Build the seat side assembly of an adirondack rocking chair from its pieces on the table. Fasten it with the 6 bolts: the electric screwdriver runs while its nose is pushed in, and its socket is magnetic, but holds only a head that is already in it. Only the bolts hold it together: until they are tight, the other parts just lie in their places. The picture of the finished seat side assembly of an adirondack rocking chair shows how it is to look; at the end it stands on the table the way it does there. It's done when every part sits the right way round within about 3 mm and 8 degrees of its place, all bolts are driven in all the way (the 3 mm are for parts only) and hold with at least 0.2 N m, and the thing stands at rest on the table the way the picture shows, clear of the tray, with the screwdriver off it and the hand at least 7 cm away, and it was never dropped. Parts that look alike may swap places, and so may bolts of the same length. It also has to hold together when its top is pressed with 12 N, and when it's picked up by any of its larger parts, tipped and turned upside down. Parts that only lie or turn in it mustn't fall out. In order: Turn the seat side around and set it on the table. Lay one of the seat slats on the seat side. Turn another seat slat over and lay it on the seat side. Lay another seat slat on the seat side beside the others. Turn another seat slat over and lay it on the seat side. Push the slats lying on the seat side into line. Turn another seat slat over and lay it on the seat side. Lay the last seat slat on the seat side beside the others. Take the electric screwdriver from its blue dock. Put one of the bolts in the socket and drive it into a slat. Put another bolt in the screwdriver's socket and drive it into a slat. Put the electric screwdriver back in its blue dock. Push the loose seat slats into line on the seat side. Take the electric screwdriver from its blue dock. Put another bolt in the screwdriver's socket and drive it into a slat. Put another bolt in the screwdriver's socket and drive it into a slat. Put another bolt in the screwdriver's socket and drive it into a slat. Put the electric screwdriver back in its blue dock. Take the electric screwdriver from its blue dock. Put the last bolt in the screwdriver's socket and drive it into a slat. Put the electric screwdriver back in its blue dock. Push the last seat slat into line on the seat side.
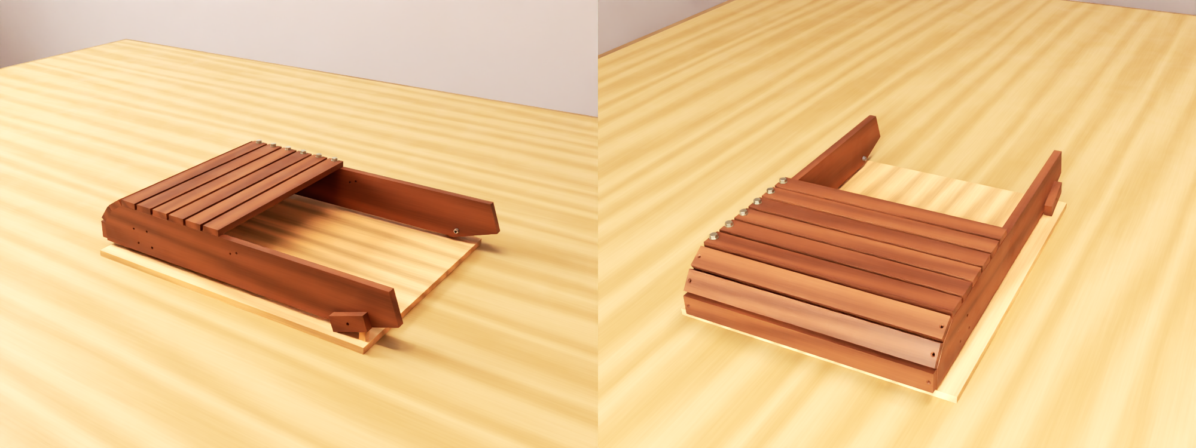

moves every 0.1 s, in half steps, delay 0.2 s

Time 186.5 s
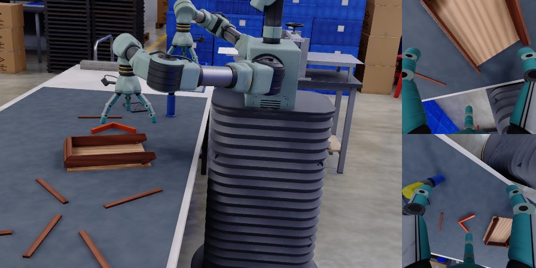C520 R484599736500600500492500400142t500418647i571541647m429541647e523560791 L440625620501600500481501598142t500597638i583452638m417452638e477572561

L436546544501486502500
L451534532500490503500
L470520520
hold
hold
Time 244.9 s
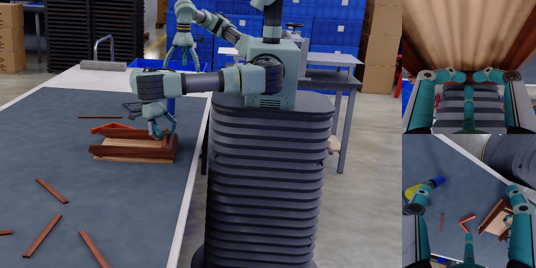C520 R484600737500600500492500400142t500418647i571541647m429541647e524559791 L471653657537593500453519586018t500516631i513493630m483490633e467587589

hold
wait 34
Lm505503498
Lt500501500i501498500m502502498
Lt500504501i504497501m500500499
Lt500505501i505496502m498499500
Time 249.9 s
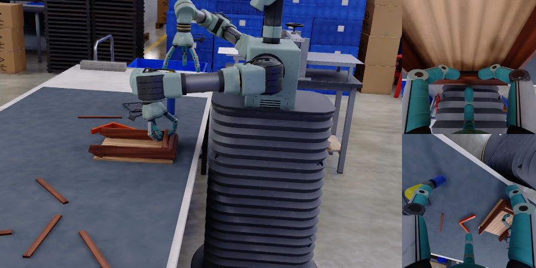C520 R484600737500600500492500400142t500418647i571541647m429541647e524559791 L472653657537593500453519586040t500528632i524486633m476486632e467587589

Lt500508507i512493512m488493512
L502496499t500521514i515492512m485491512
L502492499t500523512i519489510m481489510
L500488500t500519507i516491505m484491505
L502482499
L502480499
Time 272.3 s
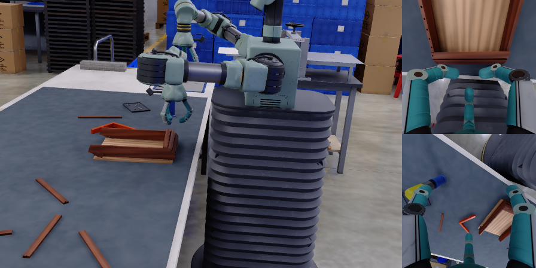C520 R484600737500600500492500400142t500418647i571541647m429541647e524559791 L480637650501600499450501587040t500528633i524486633m476486633e469573580

L474504369500486500500
L473502365500486500500
L472500363498484501500
L473500362498484501500
L470502362498484501500
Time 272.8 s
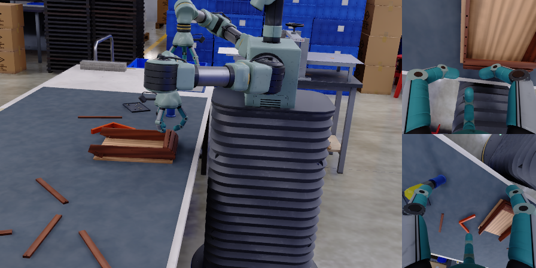C520 R484599736500600500492500400142t500418647i571541647m429541647e524559791 L475638627501600500443500582040t500528633i524486633m476486633e480572554

L468504362500484500500
L468502362500484500500
L470500362500486500500
L473502362498486501500
L473506362498486501500
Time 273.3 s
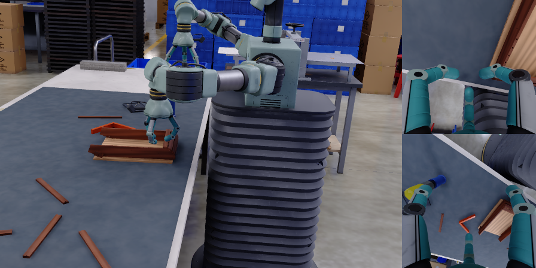C520 R484599736500600500492500400142t500418647i571541647m429541647e524559791 L469638600501600501434500575040t500528633i524486633m476486633e498573534

L473508362498484501500
L472506363500484500500
L473502362500484500500
L474498364498486501500
L476498362497486500500
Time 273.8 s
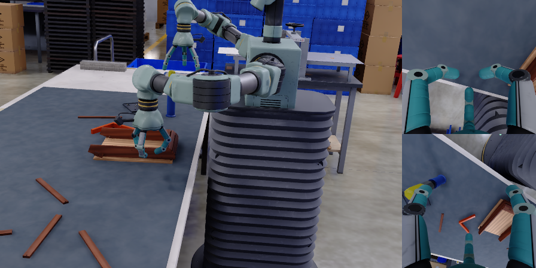C520 R484599736500600500492500400142t500418647i571541647m429541647e524559791 L463640573501600501427500568040t500528633i524486633m476486633e514574523

L476500362497486500500
L474502364497484500500
L473504365498484501500
L473504368498484501500
L472504371498484501500
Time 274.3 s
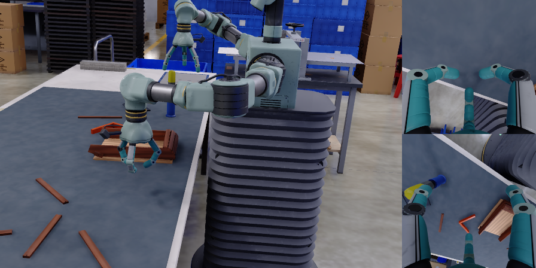C520 R484599736500600500492500400142t500418647i571541647m429541647e524559791 L458640546501600501420500560040t500528633i524486633m476486633e523576519

L471502369498486501500
L471502369498486501500
L473502378498486501500
L477502392498488501500
L484500417498490501500
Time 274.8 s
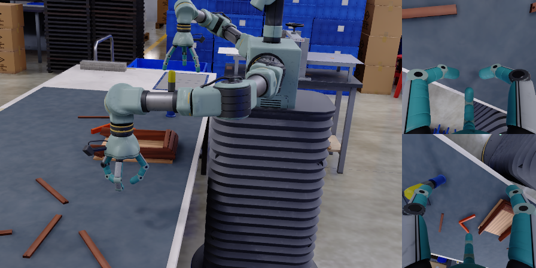C520 R484599736500600500492500400142t500418647i571541647m429541647e524559791 L452642520501600501414500552040t500528633i524486633m476486633e521576519

L491496441
L497494464498496501500
hold
hold
hold
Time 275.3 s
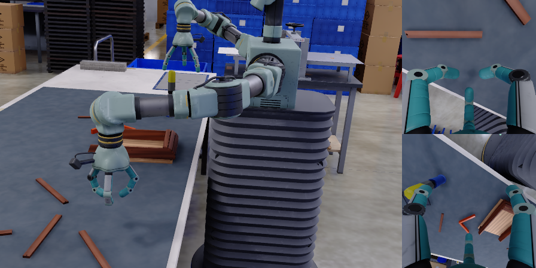C520 R484599736500600500492500400142t500418647i571541647m429541647e524559791 L449642505500600501412500547040t500528633i524486633m476486633e517576521

hold
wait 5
B502507500
B506520500
B510534500
B512539500
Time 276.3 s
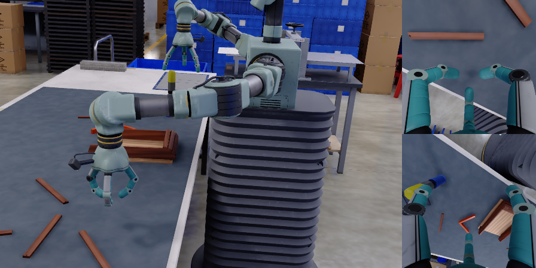C520 R484600736500600500492500400142t500418647i571541647m429541647e522559788 L449641504500600500412500547040t500528633i524486633m476486633e516576518

B510533500
B505518500
hold
hold
hold
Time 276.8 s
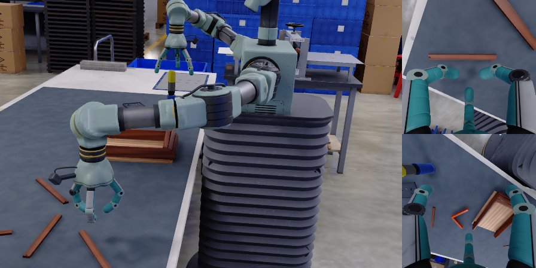C520 R477599718500600501493501400142t500418647i571541647m429541647e519560776 L442644487501600502411500546040t500528633i524486633m476486633e512576506

hold
hold
hold
hold
hold
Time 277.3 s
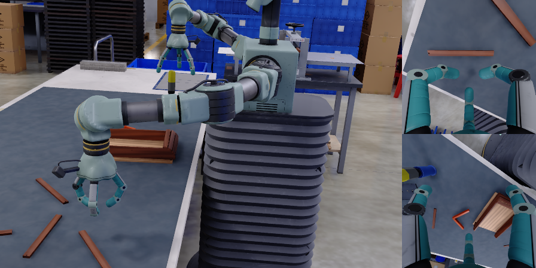C520 R478599721500600500492500400142t500418647i571541647m429541647e518559776 L443642490500600501412500547040t500528633i524486633m476486633e512577507

hold
hold
hold
hold
hold
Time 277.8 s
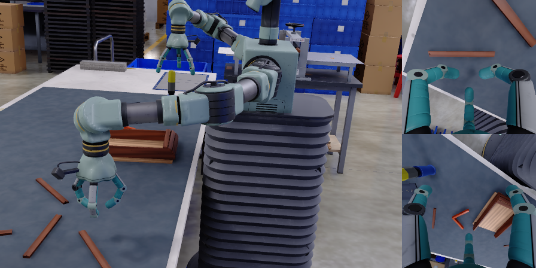C520 R478599721500600500492500400142t500418647i571541647m429541647e518559776 L443642490500600500412500547040t500528633i524486633m476486633e512576506

hold
hold
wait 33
L502502496
L502510490
L504524476
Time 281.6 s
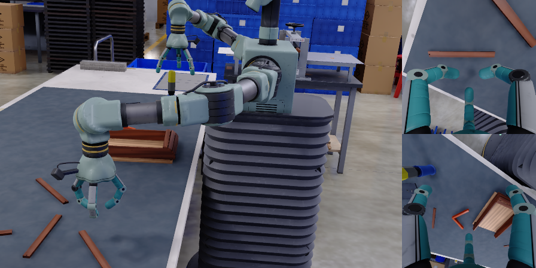C520 R478599721500600500492500400142t500418647i571541647m429541647e518559776 L443642490500600501412500547040t500528633i524486633m476486633e512577506

L505538462
L508552450
L507564445500502500500
L508570452
L507572464
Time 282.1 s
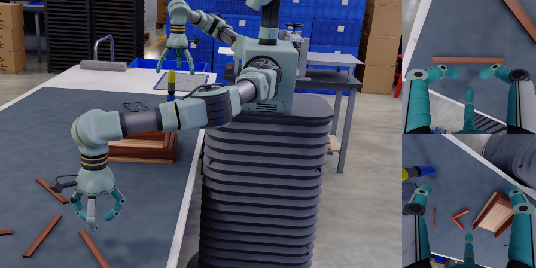C520 R478599721500600500492500400142t500418647i571541647m429541647e518559776 L444650482500600501412500547040t500528633i524486633m476486633e509580508

L505568481
L504560492
L503548500
L504534502
L503522503
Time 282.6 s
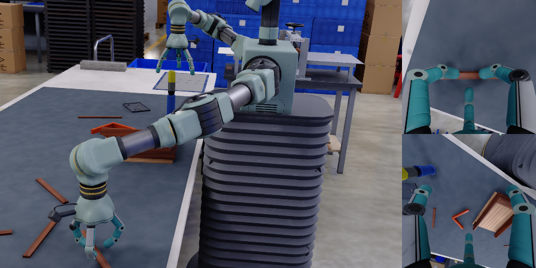C520 R478599721500600500492500400142t500418647i571541647m429541647e518559776 L445664478501600501412500547040t500528633i524486633m476486633e504587511

L503512503
hold
hold
hold
Lt500497500i498501500m502501500
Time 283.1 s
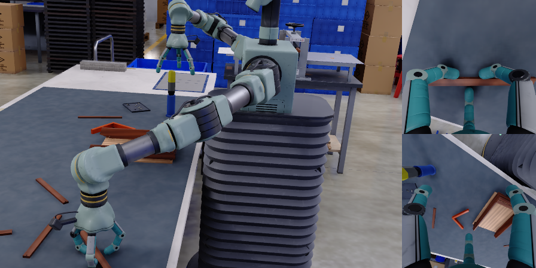C520 R478599721500600500492500400142t500418647i571541647m429541647e518559776 L445667478500600501412500547040t500528633i524486632m476486633e503589512

Lt500494500i496502500m504502500
Lt500492500i494504500m506504500
Lt500489500i490506500m510506500
Lt500493500i493504500m507504500
L504498502t500501499i498501499m503501499
L504498502t500502498i499500498m502502497
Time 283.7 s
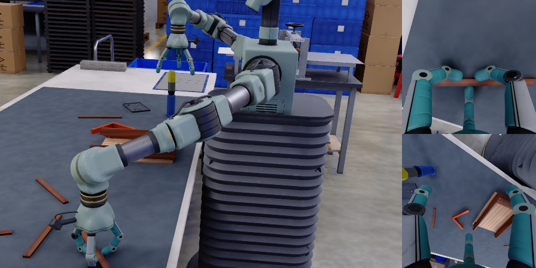C520 R478599721500600500492500400142t500418647i571541647m429541647e518559776 L444667478500600501412500547021t500518633i516491632m483490633e503589512

hold
Lt500497499i496501499m505503498
L503494503
hold
hold
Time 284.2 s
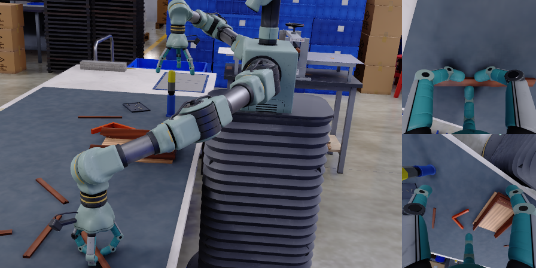C520 R478599721500600500492500400142t500418647i571541647m429541647e518559776 L444667478500600501412500547021t500519631i516492631m483491632e503589512

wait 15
Li497499498
hold
Lm505503497
hold
Li497499499
hold
hold
hold
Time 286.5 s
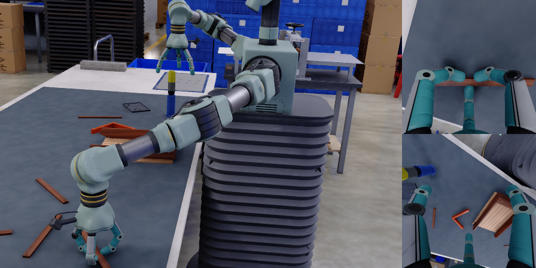C520 R478599721500600500492500400142t500418647i571541647m429541647e518559776 L444667478500600501412500547020t500518632i515492631m483490632e504589512

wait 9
Li497498499
Li497498500m505504497
hold
hold
hold
hold
hold
hold
Lt500499500
hold
hold
hold
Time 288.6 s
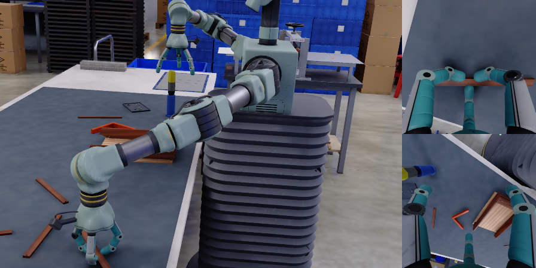C520 R478599721500600500492500400142t500418647i571541647m429541647e518559776 L444667478500600501412500547020t500518632i515493632m483491632e504589512

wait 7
R500496500498498501500t500505500i496498500m504498500 L503494503
R496494495493490501500 L503482503
R491488489487476503500t500510500i492495500m508495500 L504466505
R481482480474456506500t500506501i495497502m505497502 L506438511i497501498m505502498
R472474471463436512500t500513503i483490504m517490504 L507412515
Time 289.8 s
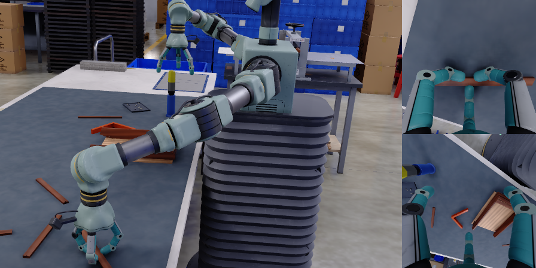C520 R478599720500600498497498400136t500424647i566538647m434538647e518560776 L444665478500600501412500547020t500518632i515492632m483491632e504588511

R460468460453418518500t500523503i468482502m532482502 L506386523500498500500
R453464451446406528500t500524501i467481500m533481500 L502374532503494500500t500498499
R445464444443400538500t500526498i466480494m534480494 L500376544507488499500i497499499
R442464441441400548500t500524494i473485488m527484488 L498388561513478497500
R441462443440404556500t500525491i477487486m523487486 L496404583521468494500m504503498
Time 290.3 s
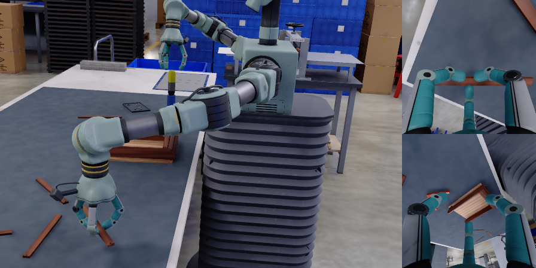C520 R470593711497594467549473417062t500453649i530517649m470517649e518564777 L445645482500600502411499545020t500518632i515493631m484490632e510578507

R443462443442408565500t500516493i490494492m510494492 L495418602526458491500t500499499
R445462442441414573500t500494499i511506494m489507494 L499430617532452489500
R447462440442420581500t500495495i516509495m484509495 L501438625533450486500
R448464442442426588500t500490495i519511501m481511501 L499440629533448484500
R449464443445434594500t500499494i507504498m493504498 L496438632533450481500
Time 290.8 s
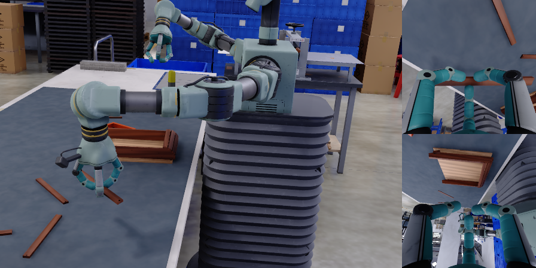C520 R458586698494571430596484475034t500469642i519511635m481511635e514573776 L444630502502598519402499520020t500518632i515493631m483491632e511573507

R449464446446442598500t500501496 L496436635533450481500
R447464448445450604500t500501497 L497434636534450478500
R446464446445458607500t500502497i498499499m502499499 L500436634534450475500
R447464445446468608500t500502498 L502438632533452471500m505503497
R450468445450478600500t500503499 L502438632532454469500e480498511
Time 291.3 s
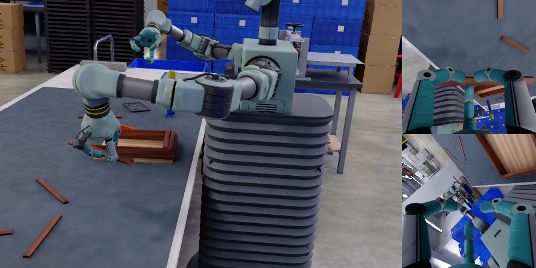C520 R447578686493535407588546510045t500469634i526515633m474515633e507588772 L443617529505591541402511486020t500518632i515493631m483491632e510572508

R458472449458488588500t500499500i499499499m501499499 L501438635532454469500
R467478460467494568500t500501500i499500500m501500500 L499436632532456466500
R480486472477498547500t500501500 L498438631532456464500
R489490486486500527500 L499440629533458461500
L501440628531460459500i498498499
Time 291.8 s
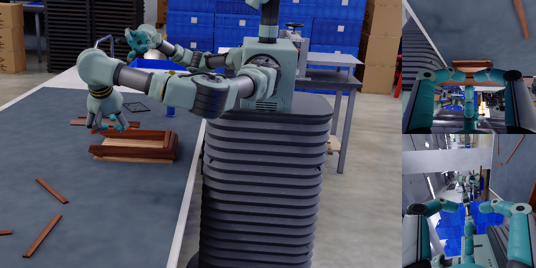C520 R439572677492504400549587499041t500471633i524514633m476514633e500602762 L442605555508579561415537463020t500518632i515493631m483491632e506573509

L504442628530462458500e471508518
L505440627530464458500
L504440628530464455500
L503440631531466452500
L502440632529468450500
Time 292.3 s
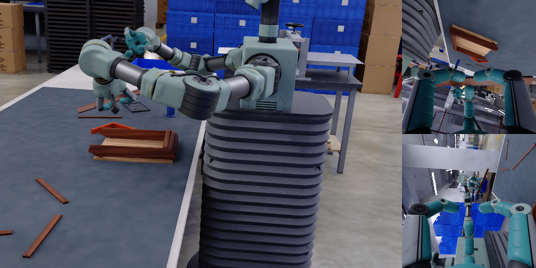C520 R438571676492500400544590496040t500472633i524514633m476514633e500603761 L442594580510562578440566454020t500518632i515493631m483491632e501574513

R503498500 L501440635529472450500i498500499m504502498e455510534
Re492502499 L499438635531474449500
L499436635530476448500e450506543
Re492506499 L497440633530478448500
L500438634528480446500e446504551
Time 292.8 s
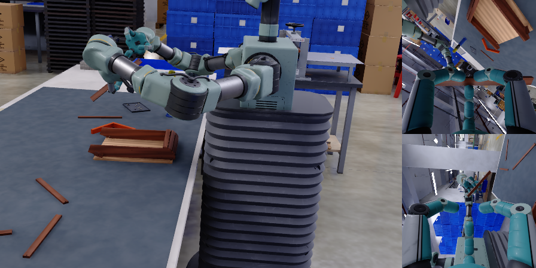C520 R438572676492500400544590496040t500472633i524514633m476514633e500603761 L441582607511542590476589461020t500518632i515493631m483491632e493577519

Re493506498 L502444632530482445500
L502442632529486443500e447508558
Re493506498 L502442630529488443500
L503440624528490446500e446506567
L502448614527492450500
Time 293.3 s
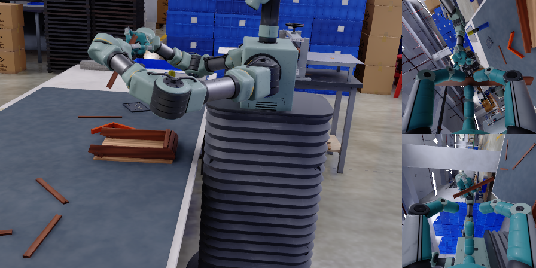C520 R438571676492500400544589496040t500472633i524514633m476514633e500603761 L440570633512520597515597479020t500518632i515493631m484491632e482579529

L502456598523494456500
L505468576518498465500
L504480553512498477500i497499499
L503486529507500487500
L503492513
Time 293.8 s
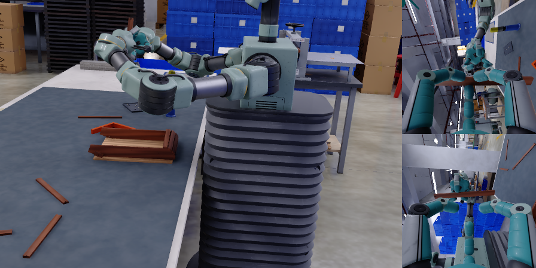C520 R438572676492500400544590496040t500472633i524514633m476514633e500603761 L440562652512502599542590493020t500518632i515493631m484491632e474580540

L503496503502500499500
hold
hold
hold
hold
hold
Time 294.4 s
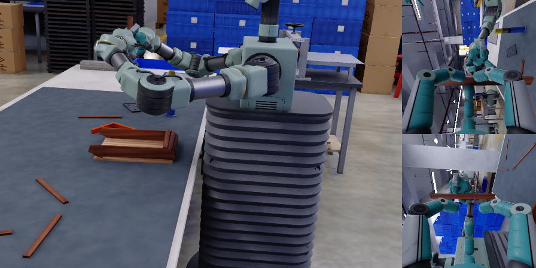C520 R438572676492500400544590496040t500472633i524514633m476514633e500603761 L440561654512500599544589495020t500518632i515493631m483491632e474581541

L503496497m504503498
hold
hold
Li498500499m504502498
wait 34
Li497499499
hold
hold
hold
Li498500499
hold
hold
hold
hold
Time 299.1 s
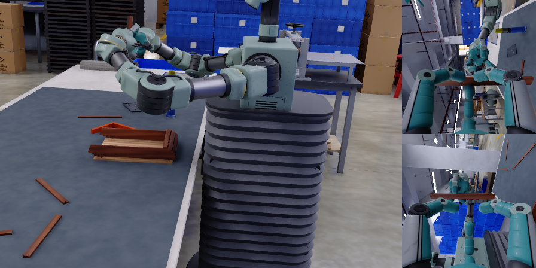C520 R438572676492500400544590496040t500472633i524514633m476514633e500603761 L440561654512500599544589495020t500518632i515493631m483491632e474581541

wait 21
R502498490 Li497499499
R499498480
R499498457
R496496438501498502500
R497496420
R496498413503500500500
R497498420
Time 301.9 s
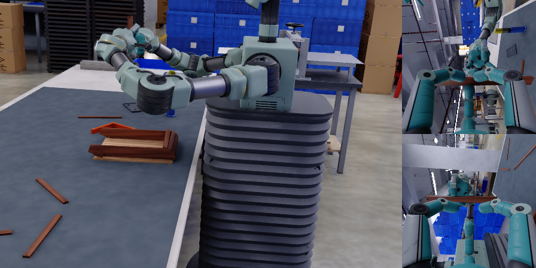C520 R437572668492500400544590497040t500472633i524514633m476514633e496603757 L440561654512500599544589495020t500518632i515493631m483491632e474581541

R497498433
R498498450501500502500
R500498462
R501498473
R502500480
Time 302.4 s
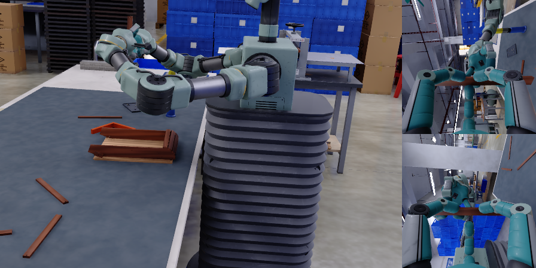C520 R436572655492501400544590498040t500472633i524514633m476514633e491603751 L440561654512500599544589495020t500518632i515493631m483491632e474581541

L503498500
hold
hold
Rt500503500i498498500m502498500
Rt500505500i496497500m504497500
Rt500505500i496497500m504497500
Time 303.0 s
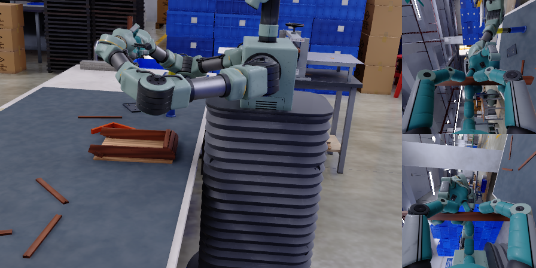C520 R436572653492501400544590498040t500472633i524514633m476514633e490603750 L440561654512500599544589495020t500518632i515493631m483491632e474581541

Rt500504500i496498500m504498500
Rt500501499i497498499m503499499
Rt500502498i496498497m504498497
Ri497498498m503498498
Rt500502499i497498498m503498498
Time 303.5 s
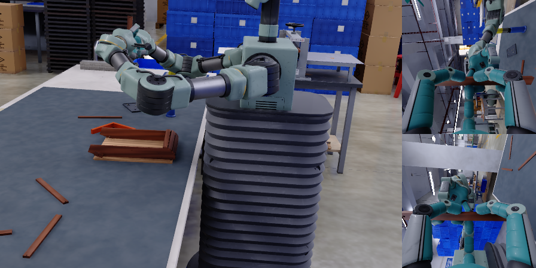C520 R436572653492501400544590498028t500478632i518511632m481511632e490603750 L440561654512500599544589495020t500518632i515493631m483491632e474581541

Ri498499500
Ri498499500m503498499
Rt500502500i498499500
hold
Ri497499499m503498499 Lm504503498
Rt500502500
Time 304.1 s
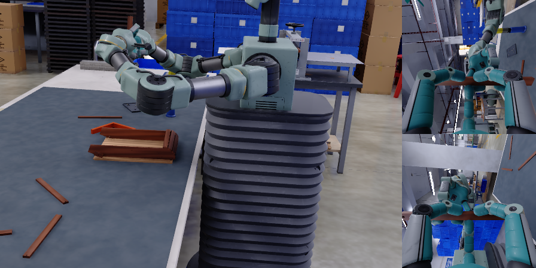C520 R436572653492501400544590498022t500480631i516508631m483510631e490603750 L440561654512500599544589495019t500518632i515493632m484491632e474581541

hold
Rm504498499
hold
hold
hold
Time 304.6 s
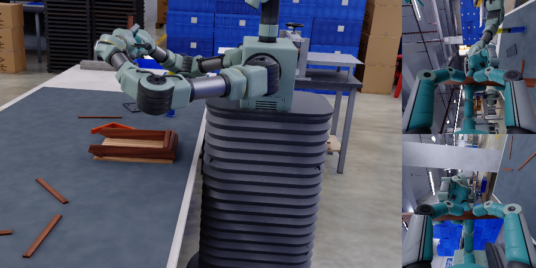C520 R436572653492501400544590498020t500481631i515507631m483510632e490603750 L440561654512500599544589495019t500518632i515493632m483491632e474581541

hold
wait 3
Rt500502500i497500500 Li498500499m504502498
hold
Rm504497498 Lt500498500i497500499m505502498
hold
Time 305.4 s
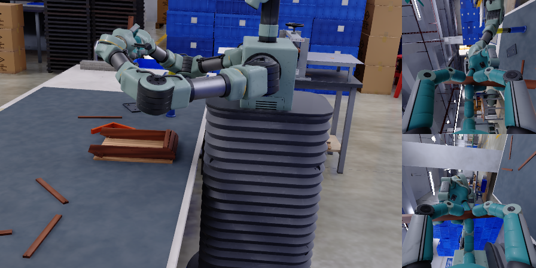C520 R436572653492501400544590498019t500482632i514507631m484510632e490603750 L440561654512500599544589495019t500518631i514493631m484491632e474581541

Ri498500499
Lm505503497
hold
hold
Lt500498499
hold
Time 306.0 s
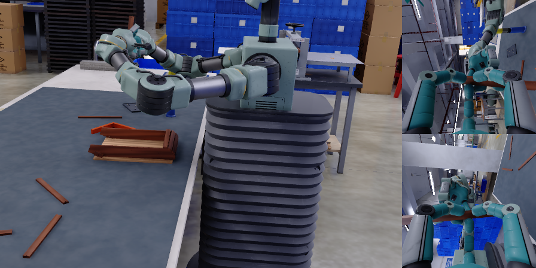C520 R436572653492501400544590498018t500482632i514507631m484509632e490603750 L440561654512500599545589495017t500517632i512493630m484491633e474581541

hold
hold
hold
hold
hold
hold
hold
hold
hold
hold
hold
hold
Ri497501499
hold
hold
hold
hold
hold
hold
hold
hold
Rm504497498
hold
hold
hold
hold
Lm504504497
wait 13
Lt500499500m502502499
Lt500501500m499500500
Lt500502500i502499500m498499500
Lt500503500i503498500m497498500
Ri498500499 Lt500504500i504498500m497498500
